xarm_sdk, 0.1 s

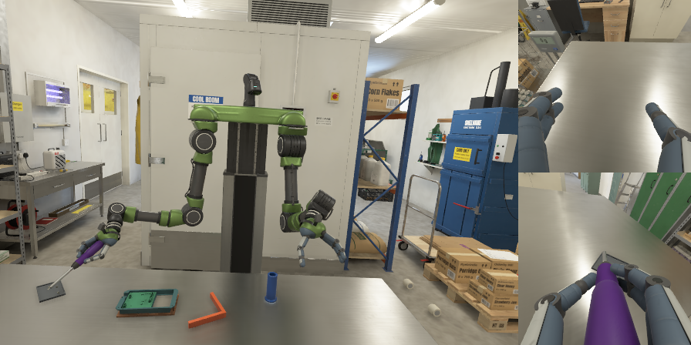R 402 -628 864, 74 -47 -48, -38 -88 27, 18, tips 0 -18 144, 12 16 146, -12 19 146. L 633 264 1013, 78 16 -60, 9 -99 -14, 118, tips 0 68 145, 12 -67 146, -12 -67 147. Base. Camera 1473 0 1433, -98 5 -17, 4 100 6
right.set_servo_cartesian([401.9, -627.5, 864.5, 150.5, -56.4, 2.0])
right.set_gripper_position(123)
right.move_thumb(0.0, -17.7, 144.2)
right.move_index(11.5, 16.2, 145.9)
right.move_middle(-11.5, 19.0, 145.9)
left.set_servo_cartesian([632.8, 263.6, 1013.1, -167.0, -51.8, -4.9])
left.set_gripper_position(795)
left.move_thumb(0.0, 68.1, 145.4)
left.move_index(11.5, -67.1, 146.2)
left.move_middle(-11.5, -66.9, 146.8)
base.move(0.0, 0.0, 0.0)

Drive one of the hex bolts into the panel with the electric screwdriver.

right.set_servo_cartesian([416.7, -604.8, 881.3, 131.2, -50.6, 26.1])
right.set_gripper_position(22)
right.move_thumb(0.0, 9.0, 130.4)
right.move_index(11.5, -4.5, 137.2)
right.move_middle(-11.5, -6.2, 134.7)
left.set_servo_cartesian([632.8, 263.8, 1013.1, -167.2, -51.8, -4.8])
left.move_thumb(0.0, 67.9, 145.4)
left.move_index(11.5, -66.4, 146.3)
left.move_middle(-11.5, -66.2, 146.5)
